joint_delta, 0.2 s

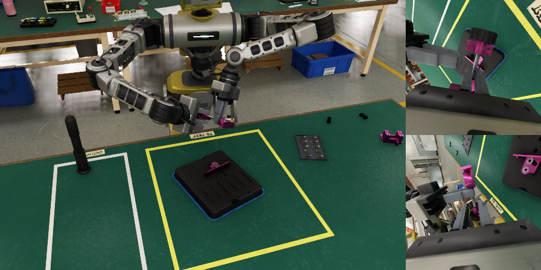R joints 83 29 -89 75 -36 85 -7, 412 -26 201, -57 64 -51, 42 -31 -86, 23. L joints 111 31 -111 127 -110 56 -32, 401 20 184, 41 -30 -86, -58 64 -50, 8. Torso joints 368. Base. Camera 1365 -127 841, -80 8 -60, 10 99 0

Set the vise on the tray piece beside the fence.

R515520494517482504505500 L497497500488510502523492 T499 B500500500
